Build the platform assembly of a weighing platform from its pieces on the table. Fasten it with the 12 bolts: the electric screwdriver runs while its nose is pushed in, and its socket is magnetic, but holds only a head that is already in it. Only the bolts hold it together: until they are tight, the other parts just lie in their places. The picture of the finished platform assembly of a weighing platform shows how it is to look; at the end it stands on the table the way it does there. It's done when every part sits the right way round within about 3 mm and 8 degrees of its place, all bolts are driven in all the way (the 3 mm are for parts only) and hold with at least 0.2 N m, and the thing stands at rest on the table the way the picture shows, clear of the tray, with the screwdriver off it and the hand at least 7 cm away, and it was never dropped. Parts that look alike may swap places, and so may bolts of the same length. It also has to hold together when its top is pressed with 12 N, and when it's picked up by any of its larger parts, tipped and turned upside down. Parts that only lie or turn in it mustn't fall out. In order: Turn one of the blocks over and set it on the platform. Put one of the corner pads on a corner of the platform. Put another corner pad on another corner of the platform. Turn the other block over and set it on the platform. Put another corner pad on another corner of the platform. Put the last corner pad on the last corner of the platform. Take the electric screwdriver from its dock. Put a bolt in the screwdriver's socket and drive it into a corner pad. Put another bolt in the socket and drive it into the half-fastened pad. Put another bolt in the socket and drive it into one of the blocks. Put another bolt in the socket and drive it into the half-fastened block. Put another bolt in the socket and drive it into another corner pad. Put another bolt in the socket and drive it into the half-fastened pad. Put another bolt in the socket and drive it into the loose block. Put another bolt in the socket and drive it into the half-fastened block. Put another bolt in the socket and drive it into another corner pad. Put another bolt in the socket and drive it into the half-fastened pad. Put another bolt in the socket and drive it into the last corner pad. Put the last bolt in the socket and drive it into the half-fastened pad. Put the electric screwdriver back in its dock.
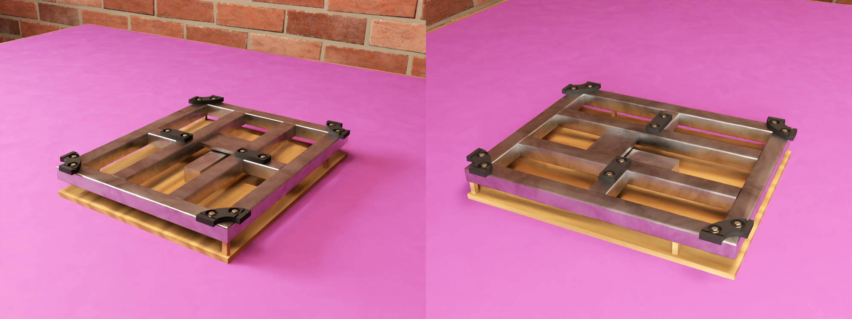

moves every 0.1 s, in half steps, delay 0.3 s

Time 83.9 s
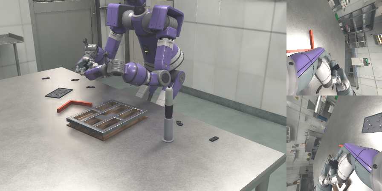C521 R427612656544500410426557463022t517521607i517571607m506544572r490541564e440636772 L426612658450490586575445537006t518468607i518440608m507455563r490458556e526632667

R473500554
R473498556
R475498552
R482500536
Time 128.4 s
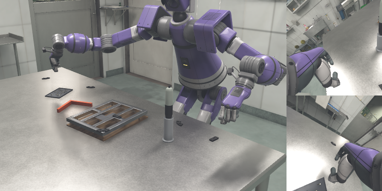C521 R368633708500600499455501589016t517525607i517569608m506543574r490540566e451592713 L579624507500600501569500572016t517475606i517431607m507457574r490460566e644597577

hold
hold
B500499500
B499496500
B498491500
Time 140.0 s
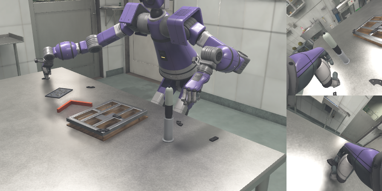C521 R339660756499600499457500590006t517531607i518561608m506543574r490540566e424599748 L552624551500600501569500572016t517475606i517431607m507457574r490460566e617597620

Rm500500497r500500497
Rt500505498i501493497m500500497r500500497
Rm500500497
Rm500500497r500500497
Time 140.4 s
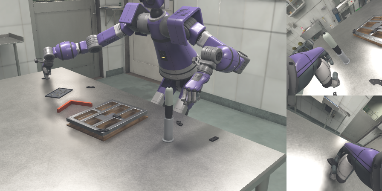C521 R339661756499600499457500590005t518532606i518560607m506543571r490540563e424599748 L552624551500600501569500572016t517475606i517431607m507457574r490460566e617597620

Rm500500497r500501497
Rm500500497
Rm500500497r500501498
Rm500500497r500501498
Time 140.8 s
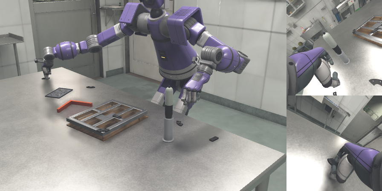C521 R339660756499600499456500590005t518532606i518561608m506543568r490540560e424599748 L552624551500600501569500572016t517475606i517431607m507457574r490460566e617597620

Rm500501498
Rr500501499
Rm500501499r500501499
hold
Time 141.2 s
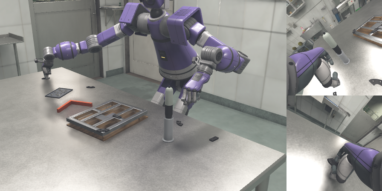C521 R339660756499600499456500590005t518532606i518561608m507544564r490542557e424599748 L552624551500600501569500572016t517475606i517431607m507457574r490460566e617597620

hold
hold
hold
Rt499505498
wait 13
R500498500
R500480500
R502456498500498500500
R504432490500496500500i501492497
R510420474500492500500
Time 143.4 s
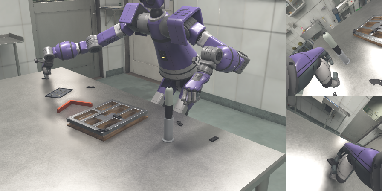C521 R339660756499600499456501590005t518532606i518560608m506545563r490543556e424599748 L552624551500600501569500572016t517475606i517431607m507457574r490460566e617597620

R521424452500484500500t500506497
R531436430500478498500e506490530
R539460415500474498500
R541480409498470498500
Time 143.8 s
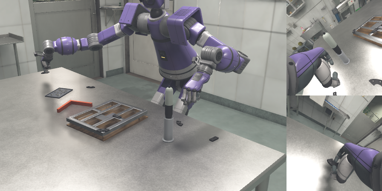C521 R340647753498600499454500589005t517532607i518560608m506545563r490543556e425597754 L552624551500600501569500572016t517475606i517431607m507457574r490460566e617597620

R543490401498464498500
R543496399498460500500
R545498399498462500500
R543496401498464498500
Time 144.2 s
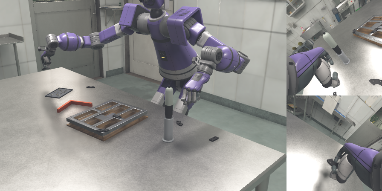C521 R348638736499600499437500578005t517532607i518560609m506545563r490543556e427597759 L552624551500600501569500572016t517475606i517431607m507457574r490460566e617597620

R543496401500464498500e498510476
R543496399500464500500i502493495
R543498401498466500500
R543496399498468498500
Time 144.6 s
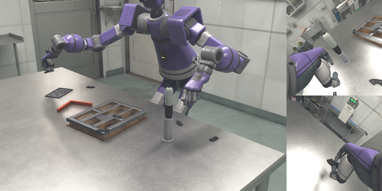C521 R356637717499600498420500560005t517532607i518560609m506545563r490543556e428601757 L552624551500600501569500572016t517475606i517431607m507457574r490460566e617597620

R541494401498470498500i501493496
R541496401498472500500
R543498399498472500500
R543498399500472500500e497508442
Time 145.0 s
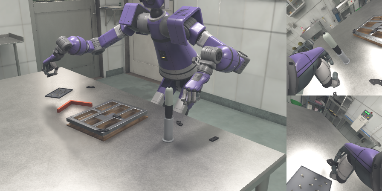C521 R367636692500600498406501534005t517532607i519560608m506545563r490543556e427604749 L552624551500600501569500572016t517475606i517431607m507457574r490460566e617596620

R543496401500474500500
R543496401498476500500
R541498401498478500500
R543498401498478500500
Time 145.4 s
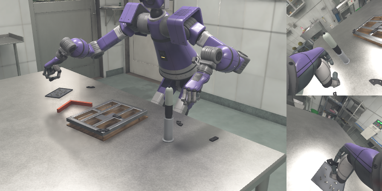C521 R375635673500600498401501516005t517532607i519560608m506545563r490543556e427607736 L552624551500600501569500572016t517475606i517431607m507457574r490460566e617596620

R545496403500480500500
R545496401500480500500e509492428
R541496405498484500500t501505497
R541494407498488500500
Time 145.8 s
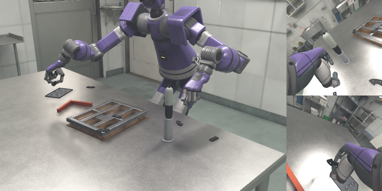C521 R385634649501600497400501496005t517532607i519560608m506545563r490543556e428608721 L552624551500600501569500572016t517475606i517431607m507457574r490460566e617596620

R537494417500490500500
R529496430498492500500
R523498444498496500500
R517498460
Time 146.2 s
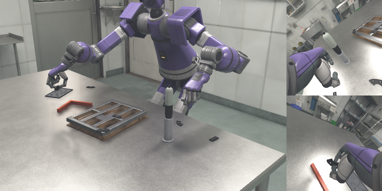C521 R394633628501600497401501484005t518532607i519560608m506545563r490543556e431606705 L552624551500600501569500572016t517475606i517431607m507457574r490460566e617597620

R510498480
hold
hold
hold
